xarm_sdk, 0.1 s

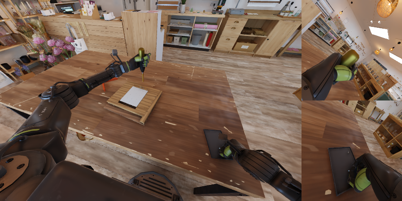R 360 -267 -2, 5 18 -98, 86 -51 -5, 0, tips 18 40 106, 19 52 107, 7 45 63, -10 41 56, -22 42 51. L 664 187 271, 7 -100 6, -99 -8 -15, 0, tips 36 -63 102, 20 -35 72, 6 -34 72, -9 -29 67, -21 -28 67. Base. Head 17 47. Camera 99 24 542, 65 20 -73, 29 -96 0
right.set_servo_cartesian([359.7, -266.8, -1.8, -177.0, -10.1, 58.5])
right.set_gripper_position(0)
right.move_thumb(17.7, 39.6, 105.9)
right.move_index(19.1, 52.1, 107.3)
right.move_middle(6.9, 44.8, 63.0)
right.move_ring(-9.6, 41.4, 56.4)
right.move_little(-21.6, 41.8, 51.3)
left.set_servo_cartesian([663.6, 187.0, 270.5, -68.2, -80.6, 162.4])
left.set_gripper_position(0)
left.move_thumb(35.8, -63.3, 102.4)
left.move_index(19.6, -35.0, 71.9)
left.move_middle(5.8, -33.5, 71.6)
left.move_ring(-8.7, -28.9, 67.4)
left.move_little(-20.9, -28.0, 66.8)
base.move(0.0, 0.0, 0.0)
head.move(16.8, 46.8)

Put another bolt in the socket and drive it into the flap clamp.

right.set_servo_cartesian([359.4, -266.8, -2.6, -177.0, -10.1, 58.5])
right.move_thumb(18.3, 43.1, 103.9)
right.move_index(19.8, 48.7, 105.3)
right.move_middle(6.9, 44.9, 63.0)
right.move_ring(-10.6, 42.7, 55.8)
right.move_little(-21.4, 42.1, 51.1)
left.set_servo_cartesian([654.3, 179.7, 277.2, -70.6, -80.9, 163.5])
left.set_gripper_position(4)
left.move_thumb(34.5, -65.8, 101.3)
left.move_index(20.8, -43.0, 54.9)
left.move_middle(6.2, -44.6, 54.7)
left.move_ring(-9.9, -43.8, 54.3)
left.move_little(-21.1, -38.9, 46.8)
base.move(0.1, -0.1, 0.0)
